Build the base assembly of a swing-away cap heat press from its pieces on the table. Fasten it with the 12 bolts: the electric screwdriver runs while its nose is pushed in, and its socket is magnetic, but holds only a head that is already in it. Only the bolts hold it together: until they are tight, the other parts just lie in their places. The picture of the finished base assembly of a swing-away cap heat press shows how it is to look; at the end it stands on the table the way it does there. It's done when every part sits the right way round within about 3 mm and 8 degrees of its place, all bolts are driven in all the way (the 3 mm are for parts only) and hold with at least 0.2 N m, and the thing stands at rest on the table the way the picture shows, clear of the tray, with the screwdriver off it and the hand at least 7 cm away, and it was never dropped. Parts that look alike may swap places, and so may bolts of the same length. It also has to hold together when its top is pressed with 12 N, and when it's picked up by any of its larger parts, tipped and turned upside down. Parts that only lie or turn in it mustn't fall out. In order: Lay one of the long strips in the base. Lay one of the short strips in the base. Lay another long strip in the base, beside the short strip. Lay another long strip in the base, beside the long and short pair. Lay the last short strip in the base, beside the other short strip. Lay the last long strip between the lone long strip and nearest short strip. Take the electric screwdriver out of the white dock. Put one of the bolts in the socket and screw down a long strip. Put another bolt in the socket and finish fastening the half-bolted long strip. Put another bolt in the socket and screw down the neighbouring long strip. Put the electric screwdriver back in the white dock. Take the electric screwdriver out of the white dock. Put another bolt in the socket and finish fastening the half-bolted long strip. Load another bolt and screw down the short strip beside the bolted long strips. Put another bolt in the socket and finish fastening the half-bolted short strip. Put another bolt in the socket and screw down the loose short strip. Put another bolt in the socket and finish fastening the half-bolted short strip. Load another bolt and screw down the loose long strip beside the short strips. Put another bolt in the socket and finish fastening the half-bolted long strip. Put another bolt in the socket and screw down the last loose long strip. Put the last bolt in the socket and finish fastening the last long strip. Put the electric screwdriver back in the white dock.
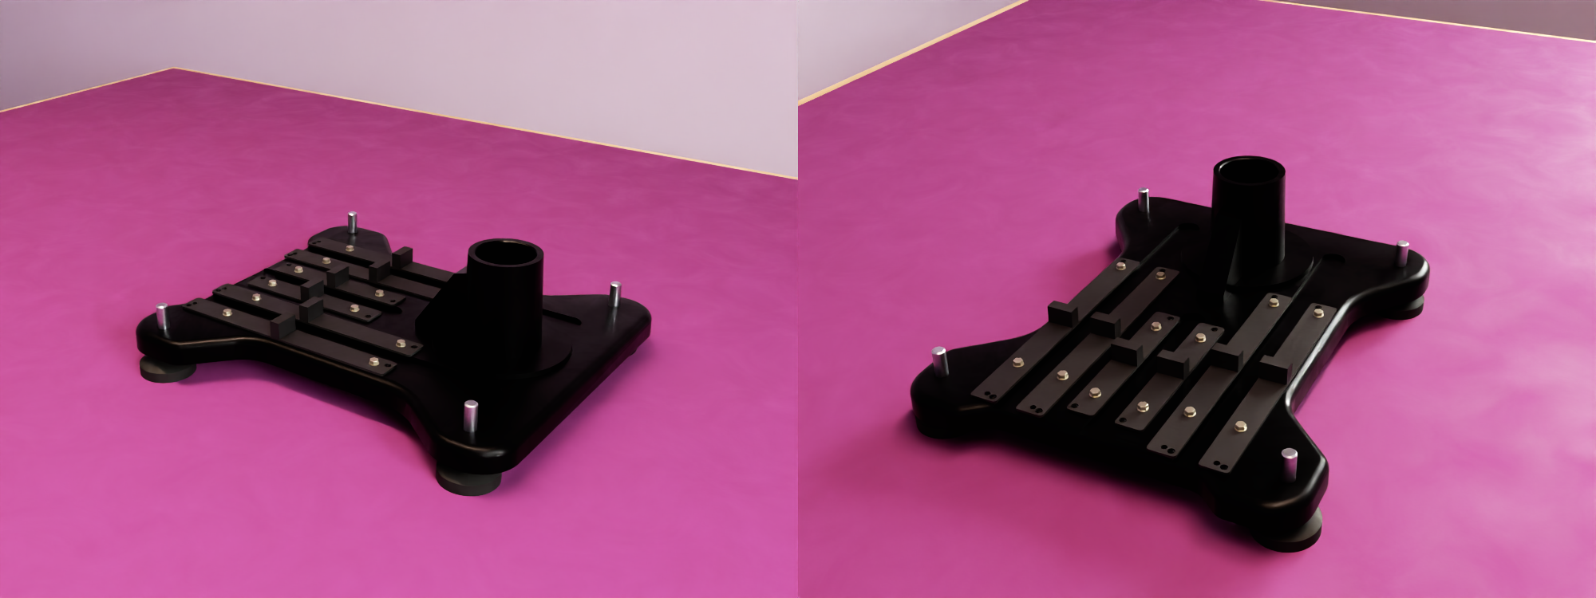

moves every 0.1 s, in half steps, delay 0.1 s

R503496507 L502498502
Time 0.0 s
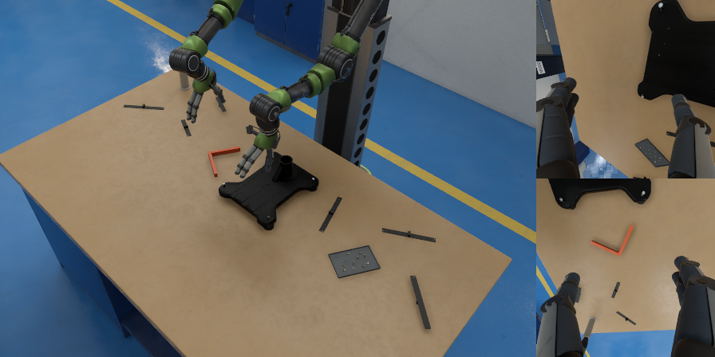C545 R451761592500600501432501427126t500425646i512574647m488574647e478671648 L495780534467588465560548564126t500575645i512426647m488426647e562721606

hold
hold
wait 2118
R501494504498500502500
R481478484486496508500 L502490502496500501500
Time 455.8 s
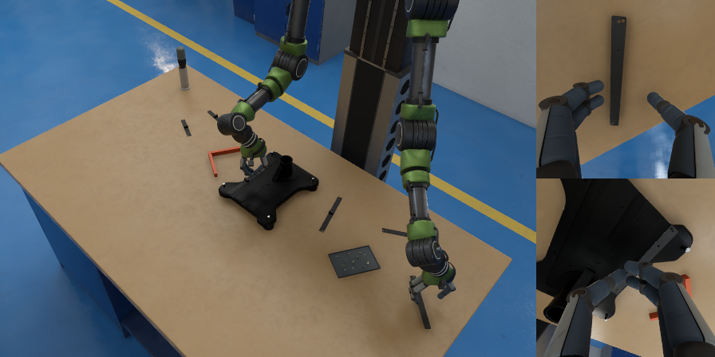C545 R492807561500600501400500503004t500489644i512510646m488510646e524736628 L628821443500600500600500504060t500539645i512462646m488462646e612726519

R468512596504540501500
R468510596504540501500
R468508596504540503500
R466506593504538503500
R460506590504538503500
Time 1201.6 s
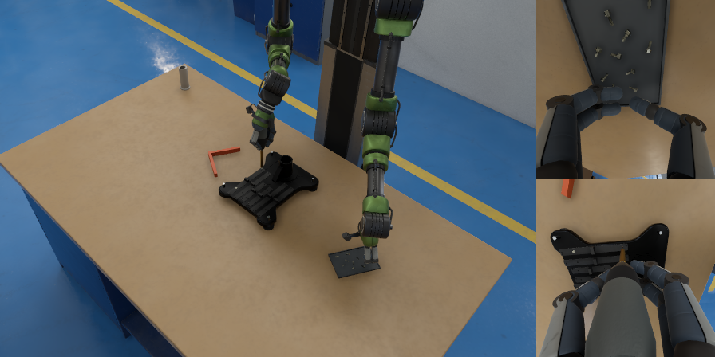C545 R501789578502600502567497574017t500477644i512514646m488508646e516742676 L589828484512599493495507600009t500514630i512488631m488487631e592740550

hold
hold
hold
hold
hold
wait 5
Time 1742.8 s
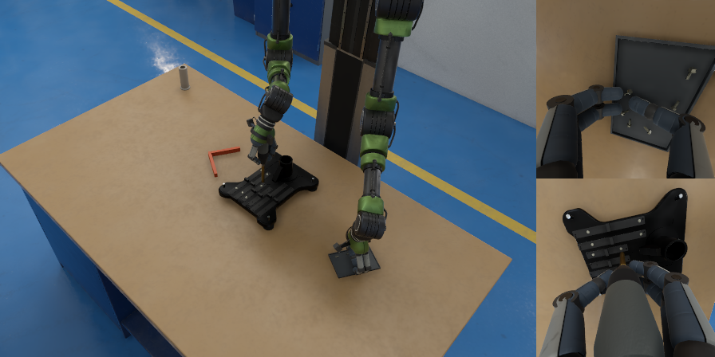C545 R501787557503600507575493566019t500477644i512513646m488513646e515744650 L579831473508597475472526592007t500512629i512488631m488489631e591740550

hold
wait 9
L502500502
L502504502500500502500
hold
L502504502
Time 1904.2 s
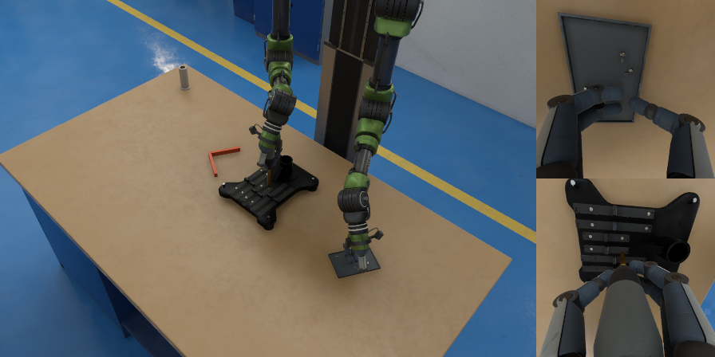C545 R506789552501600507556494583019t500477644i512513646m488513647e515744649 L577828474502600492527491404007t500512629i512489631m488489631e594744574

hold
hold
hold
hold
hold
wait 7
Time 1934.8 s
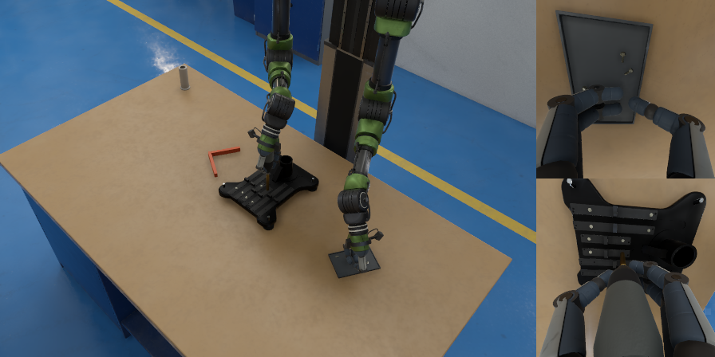C545 R505793553501600507556494583019t500477644i512513646m488513647e515744650 L577828474502600492528491404007t500512629i512489631m488489631e594744573

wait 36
Rt500523490
hold
R500504502
R500508502
R501512504
R501512504
hold
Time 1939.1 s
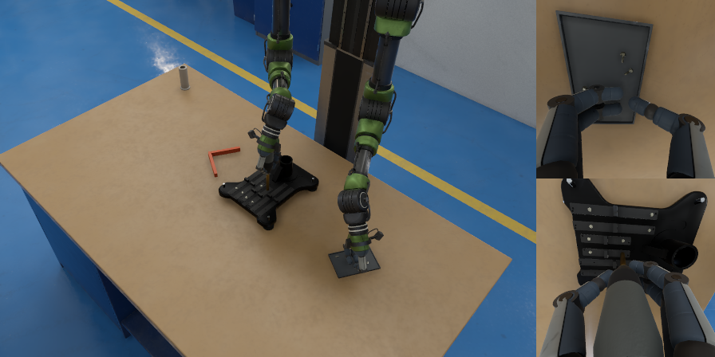C545 R505794553501600507556494583019t500477644i512513646m488513647e515744649 L577828474502600492528491404007t500512629i512489631m488489631e594744573

R499510504
R499512504
R499514504
hold
R501514504
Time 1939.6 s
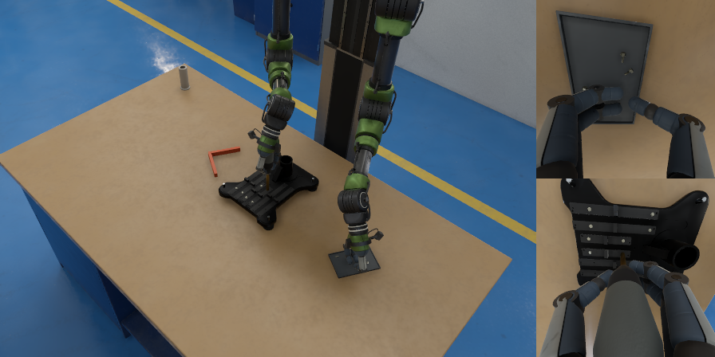C545 R505794553501600507556494583019t500478644i512513646m488513647e515744649 L577828474502600492528491404007t500512629i512489631m488489631e594744573

hold
R501516504
hold
Rt500523490m500480491
R499514504
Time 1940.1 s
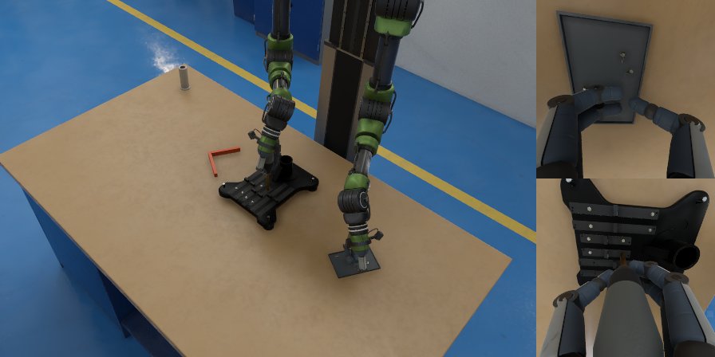C545 R506794552501600507556494583019t500478644i512513646m488513647e515744649 L577828474502600492528491404007t500512629i512489631m488489631e594744573

hold
hold
hold
R501514506
hold
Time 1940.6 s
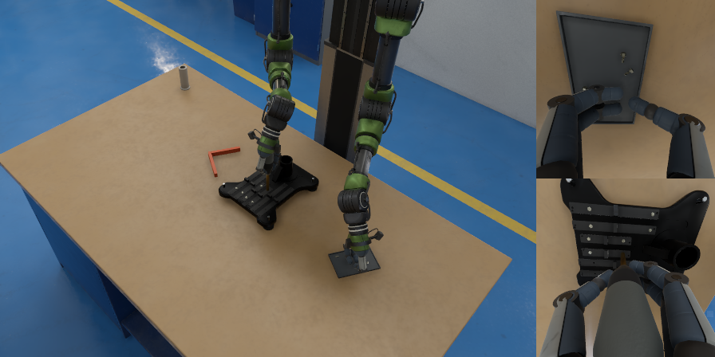C545 R505795552501600507556494583019t500478644i512513646m488514647e515744649 L577828474502600492528491404007t500512629i512489631m488489631e594744573

hold
R501514504
hold
R499516504
hold
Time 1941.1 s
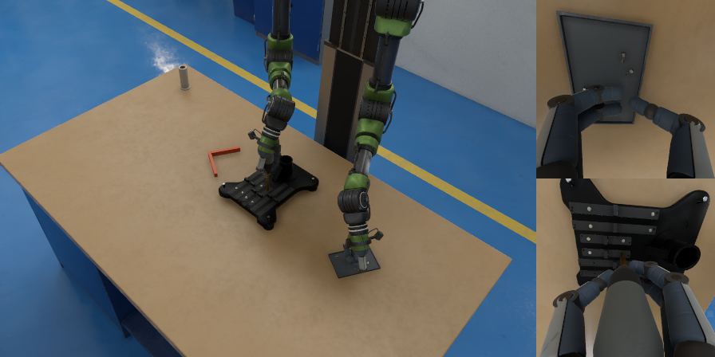C545 R506795552501600507556494583019t500478644i512513646m488514647e515744649 L577828474502600492528491404007t500512629i512489631m488489631e594744573

hold
R501514504
hold
hold
hold
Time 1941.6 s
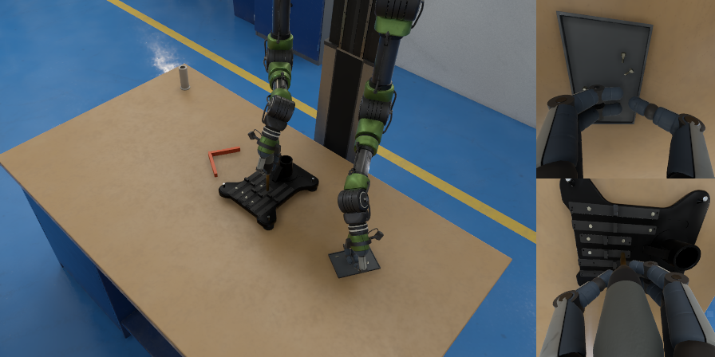C545 R506795552501600507556494583019t500478644i512513646m488514647e515744649 L577828474502600492528491404007t500512629i512489631m488489631e594744573

hold
R499514506
hold
hold
R501516504
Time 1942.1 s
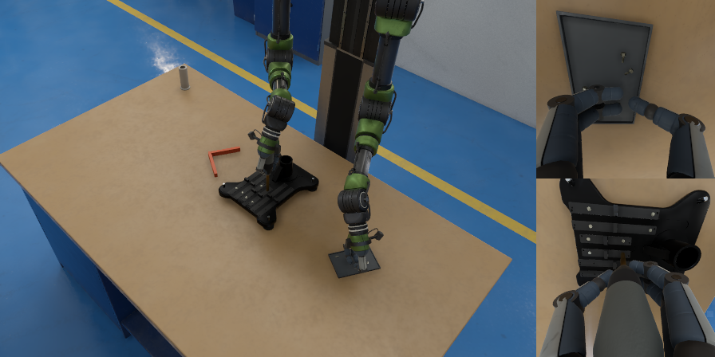C545 R505795552501600507556494583019t500478644i512513646m488514647e515744649 L577828474502600492528491404007t500512629i512489631m488489631e594744573

hold
hold
hold
hold
hold
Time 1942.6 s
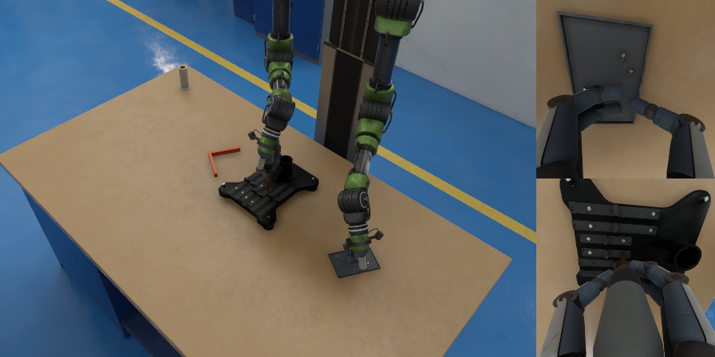C545 R506795552501600507556494583019t500478644i512513646m488514647e515744649 L577828474502600492528491404007t500512629i512489631m488489631e594744573

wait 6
R499514506
R499510506
R499506504
R501500504
R501492504
R501484504
R502478502
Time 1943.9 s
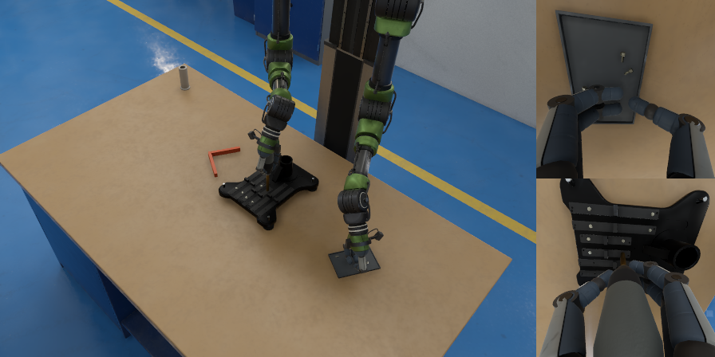C545 R505794552501600507556494583019t500477644i512513646m488514647e515745650 L577828474502600492528491404007t500512629i512489631m488489631e594744573

R506466499
R509460496
R511464496
R509474496
R504484499
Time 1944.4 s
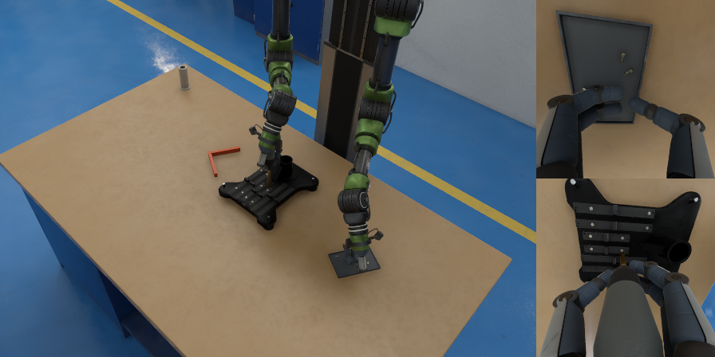C545 R507789552501600507556494583019t500477644i512513646m488514647e515744648 L577828474502600492528491404007t500512629i512489631m488489631e594744574

R502492500
hold
hold
hold
hold
hold
hold
hold
hold
hold
hold
hold
hold
hold
hold
hold
hold
hold
hold
hold
hold
hold
hold
hold
hold
hold
hold
hold
hold
hold
hold
hold
hold
hold
hold
hold
hold
hold
hold
hold
hold
hold
hold
hold
hold
hold
hold
hold
hold
hold
hold
hold
hold
hold
hold
hold
hold
hold
hold
hold
hold
hold
hold
hold
hold
hold
hold
hold
hold
hold
hold
hold
hold
hold
hold
hold
hold
hold
hold
hold
hold
hold
hold
hold
hold
hold
hold
hold
hold
hold
hold
hold
hold
hold
hold
hold
hold
hold
hold
hold
hold
hold
hold
hold
hold
hold
hold
hold
hold
hold
hold
hold
hold
hold
hold
hold
hold
hold
hold
hold
hold
hold
hold
hold
hold
hold
hold
hold
hold
hold
hold
Rm500479490
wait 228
Ri500484493
hold
hold
hold
hold
hold
hold
hold
hold
hold
hold
hold
hold
hold
hold
hold
hold
hold
hold
hold
hold
hold
hold
hold
hold
hold
hold
hold
hold
hold
Ri500483492
hold
hold
hold
hold
hold
hold
hold
L502498502
L506498503
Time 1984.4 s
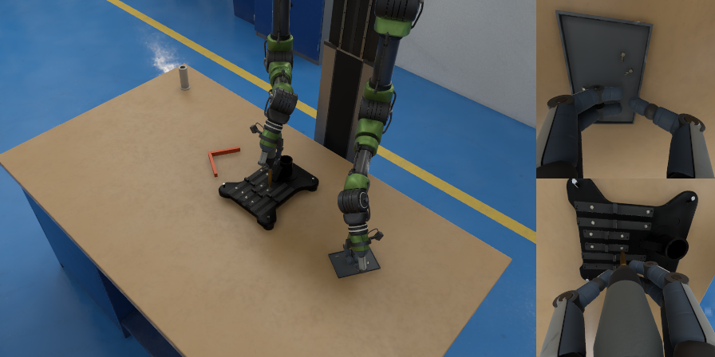C545 R507787551501600507556494583019t500477644i512513646m488514647e515744647 L577828474502600492528491404007t500512629i512489631m488489631e594744573

L509500504
L513500507
L513500507
L513502507
L513502507
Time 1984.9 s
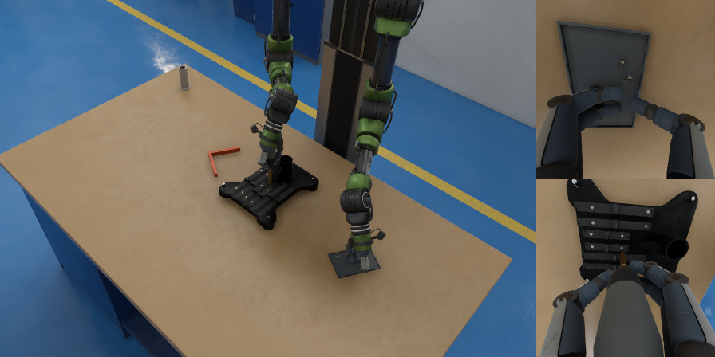C545 R507787551501600507556494583019t500477644i512513646m488514647e515744647 L579828474502600492528491404007t500512629i512489631m488489631e594744574

L513502507
L513502507
L511504504
L511506504
L509508504
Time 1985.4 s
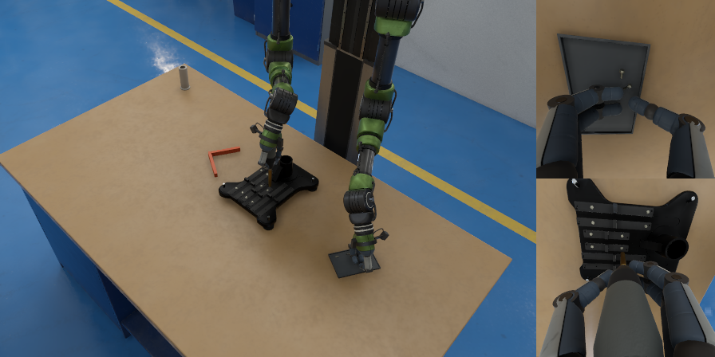C545 R507787551501600507556494583019t500477644i512513646m488514647e515744647 L582829475502600492528491404007t500512629i512489631m488489631e594745575

L505508505
L501508504
L500506502
L500504502
L500502502
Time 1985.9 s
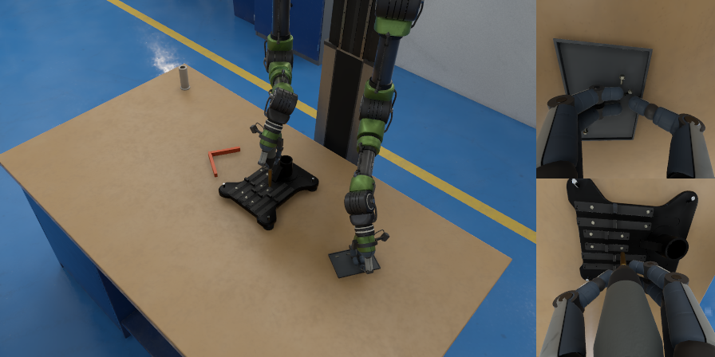C545 R507787551501600507556494583019t500477644i512513646m488514647e515744647 L583831475502600492528491404007t500512629i512489631m488489631e594745575

L500502502
L500502502
L502502502
L502502502
L500498502
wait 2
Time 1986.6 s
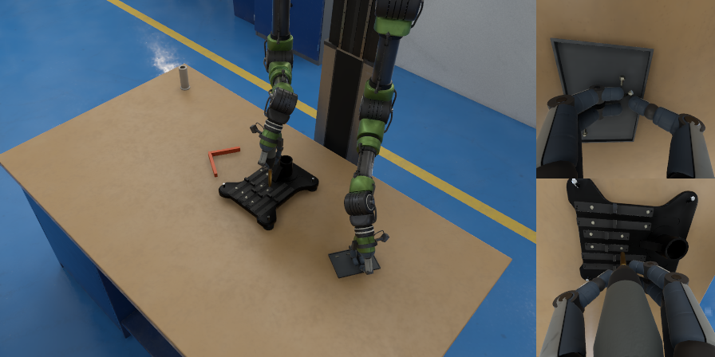C545 R507787552501600507556494583019t500477644i512513646m488514647e515744647 L583832475502600492528491404006t500512629i512489630m488489630e594744575

L502498502
hold
Li500499500
hold
hold
L500498502
hold
hold
L502500502
L502502502
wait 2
Lt500497500i500503500m500503500
Lt500495500i500504500m500504500
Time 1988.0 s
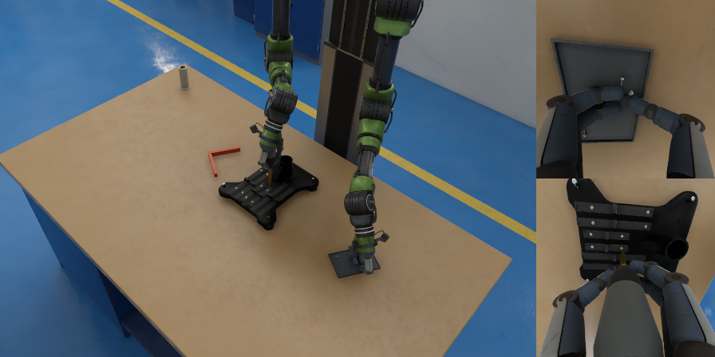C545 R507787552501600507556494583019t500477644i512513646m488514647e515744647 L583832475502600492528491404006t500512629i512488630m488489630e594744575

hold
Lt500496501i500504501m500504501
Lt500497501i500504501m500504501
Lt500498499i500501499m500501499
Lt500493496i500505497m500505497
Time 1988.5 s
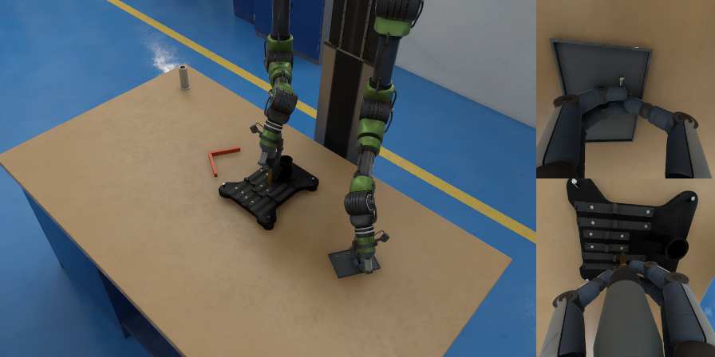C545 R507787551501600507556494583019t500477644i512513646m488514647e515744647 L583832475502600491528491404000t500506629i512494631m488495631e594744575

L499500504t500488491i500509494m500509494
Lt500488492i500510495m500510495
L500490502i500509495
L500494502t500492495i500507497m500507497
L502492502t500493496i500506497m500506497
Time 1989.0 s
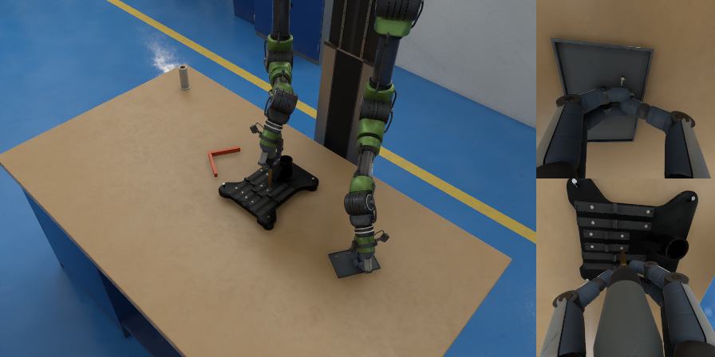C545 R507787551501600507556494583019t500477644i512513646m488514647e515744647 L583832475502600492528491404000t500502627i512496629m488498629e594745575

L502492502t500494496m500505497
L502486502t500495497i500504498m500504498
L500484502500502500500t500496498
L500482502
L500482502m500504498
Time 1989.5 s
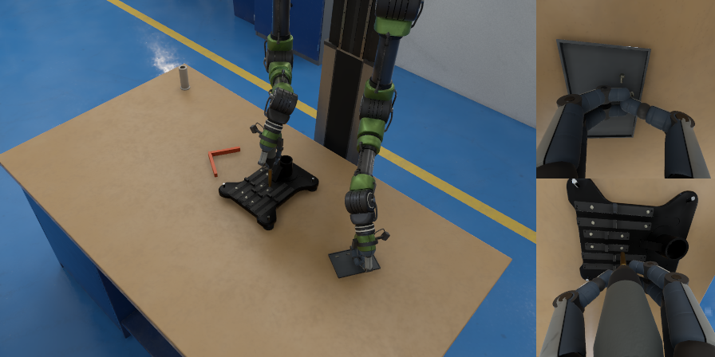C545 R507787551501600507556494583019t500477644i512513646m488514647e515744647 L583830476502600492527491404000t500502627i512496630m488497630e595745576

L502486502t500497498i500503498m500503498
hold
hold
hold
Lm500504498
hold
hold
L500498502
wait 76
L500496502
R500484502 L500482502
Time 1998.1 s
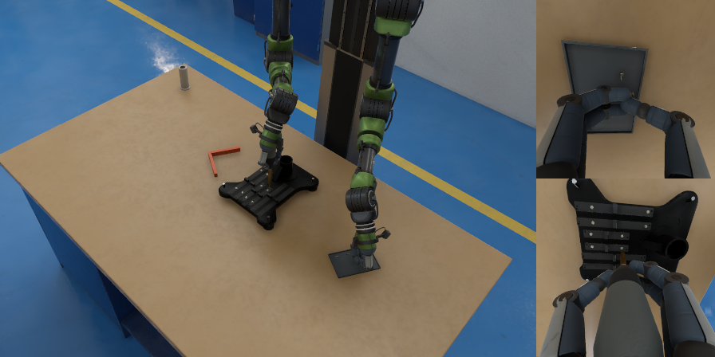C545 R507787551501600507556494583019t500477644i512513646m488514647e515744647 L583828476502600492527491404000t500503628i512497630m488497630e595745577

R500472502 L497466504500500498500
R500460502 L494460511501502496500
R501458504498500498500 L490462520502504490500
R500458508497500495500 L484472532501506484500
R498460512496500491500 L478478539500510480500
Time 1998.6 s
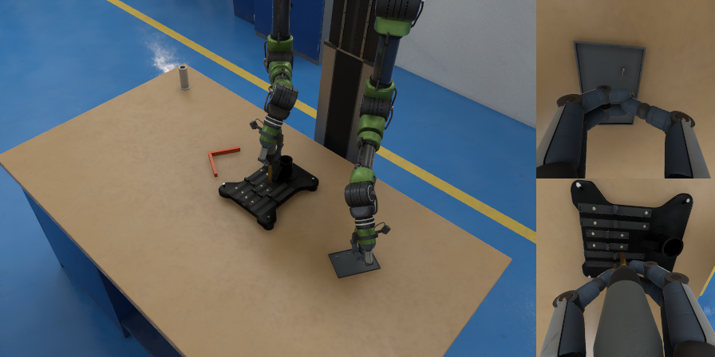C545 R507782551501600507556494583019t500477644i512513646m488514647e515744647 L582822477505600492526491404000t500503628i512497630m488497630e595745579

R497462516496502489500 L473484546499512475500
R497462516494502487500 L474484552497514471500
R499460518493502484500 L474484552496514469500
R501460518491500482500 L476482552494514468500
R503458517491500482500 L478480551491514470500
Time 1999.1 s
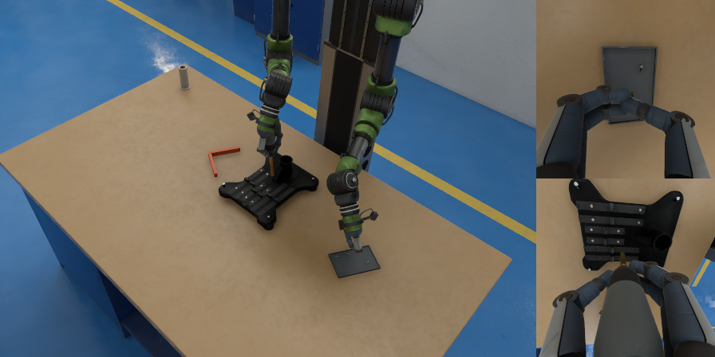C545 R507774554510599503556492582019t500477644i512513646m488514647e515744649 L577818486523597490515486402000t500503628i512497630m488497630e598744585

R504458513491500482500 L480478551490514470500
R505458505494500480500 L482478552487514471500
R507460497496498481500 L482480552487516471500
R509464483497498483500 L486482554489516473500
R512468472499498484500 L488484553493516474500
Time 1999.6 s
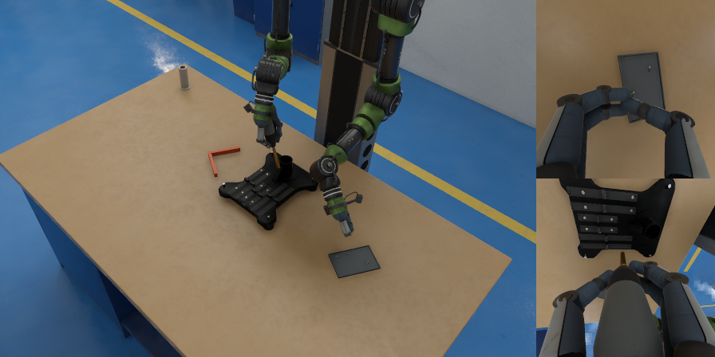C545 R508765556524597497554489583019t500477644i512513646m488514647e514744650 L573813497543587478499476403000t500503628i512497630m488497630e604744588

R513476454503498484500 L490488553492516476500
R514480439507496485500 L490490551494518477500
R515486423509498487500 L489492547492518478500
R516490414510498488500 L488490542492520478500
R517496410510498488500 L485490536488522479500
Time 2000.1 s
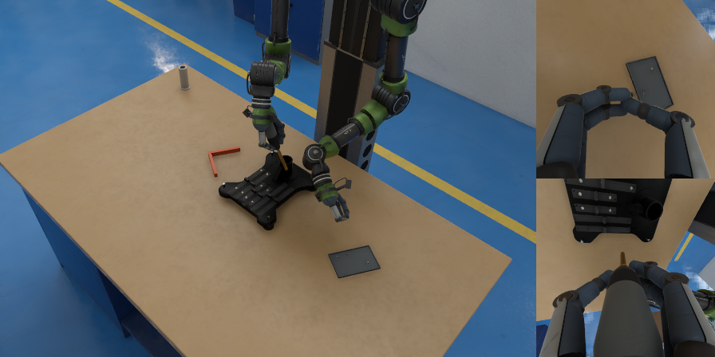C545 R511760545536593500551480584019t500477644i512513646m488514647e512743636 L570810508555576466481471406000t500503628i512497630m488497630e610743589

R520498408510500490500 L480488531485524481500
R519498410512500492500 L477486524483526483500
R523498411512502492500 L476484520483526484500
R525496411512502492500 L473484515482528486500
R529496412512502492500 L469484512482528486500
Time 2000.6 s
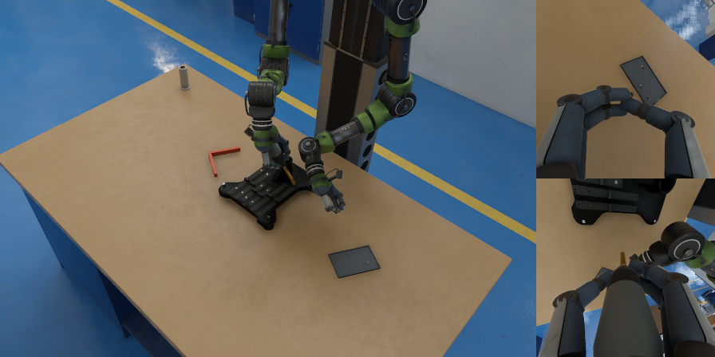C545 R516760524543590510548468582019t500477644i512513646m488514647e510735614 L566807514557563447460465415000t500503628i512497630m488497630e614742586

R531492412512502492500 L466484508480528486500
R536492417512504492500 L463482503480528488500
R537490426511504494500 L462482499480528488500
R536492438509504496500 L460482496478528488500
R535496458507502497500 L461482491476526487500
